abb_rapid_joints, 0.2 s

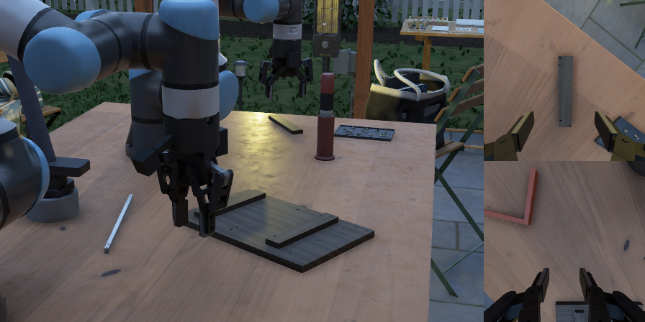R joints -2 -19 135 116 90 117, 379 -299 912, 0 0 -100, -87 50 0, 46. L joints -70 -3 134 131 90 -126, 313 728 850, 0 0 -100, 83 56 0, 85. Camera 687 -1263 1324, -23 92 -31, 97 24 0
T_ROB_R: MoveAbsJ [-2.4,-19.1,135.2,116.1,90.0,117.3], vmax, fine, tool0;
T_ROB_R: g_MoveTo 46.1;
T_ROB_L: MoveAbsJ [-70.1,-2.5,133.5,131.0,90.0,-126.0], vmax, fine, tool0;
T_ROB_L: g_MoveTo 85.1;

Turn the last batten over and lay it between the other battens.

T_ROB_R: MoveAbsJ [-2.4,-19.1,135.1,116.1,90.0,117.3], vmax, fine, tool0;
T_ROB_L: MoveAbsJ [-69.7,-2.0,133.8,131.9,90.0,-125.6], vmax, fine, tool0;
T_ROB_L: g_MoveTo 48.1;
